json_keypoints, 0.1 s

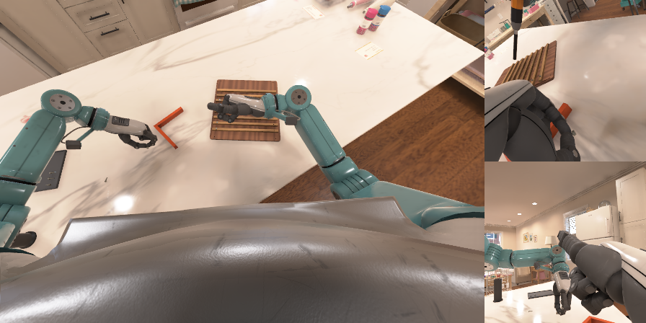R 383 48 181, -49 73 -47, 51 68 53, 0, tips 65 95 79, 22 38 60, 5 35 56. L 420 306 42, -16 -7 -99, -23 97 -3, 0, tips 18 -39 106, 19 -51 108, 6 -45 63. Base. Head -4 68. Camera 136 -4 549, 37 -3 -93, -7 -100 0
{"right": {"points": [442.3, -40.4, 236.9, 377.9, 40.7, 175.4, 388.1, 54.3, 186.0], "thumb": [65.5, 94.7, 79.4], "index": [22.3, 37.9, 60.0], "middle": [4.8, 35.4, 56.4]}, "left": {"points": [438.8, 314.0, 160.2, 417.6, 315.4, 41.7, 422.2, 295.9, 42.3], "thumb": [17.8, -38.5, 106.0], "index": [19.2, -51.0, 107.6], "middle": [6.4, -45.0, 62.9]}, "base": [0.0, 0.0, 0.000], "head": [-0.068, 1.186]}

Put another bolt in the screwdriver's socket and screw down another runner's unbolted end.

{"right": {"points": [407.6, -4.8, 226.2, 345.2, 67.2, 152.6, 352.7, 82.2, 163.5], "thumb": [63.5, 95.9, 79.0], "index": [22.7, 39.9, 58.7], "middle": [5.0, 39.0, 55.0]}, "left": {"points": [457.9, 292.5, 162.5, 432.5, 293.2, 44.8, 437.2, 273.7, 45.4], "thumb": [17.8, -44.1, 103.6], "index": [20.3, -45.9, 104.4], "middle": [6.4, -45.0, 63.7]}, "base": [-0.1, 0.2, 0.000]}
